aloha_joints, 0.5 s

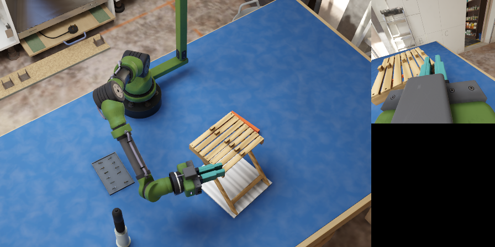R joints 50 57 38 80 31 95 -152, 520 -18 220, 28 96 2, 96 -28 -2, 12. Camera 1139 -574 1605, -48 33 -81, 57 82 0
[0.869, 0.996, 0.670, 1.389, 0.545, 1.662, -2.651, 0.13]

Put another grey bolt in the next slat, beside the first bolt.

[0.901, 0.906, 0.631, 1.342, 0.475, 1.674, -2.587, 0.13]
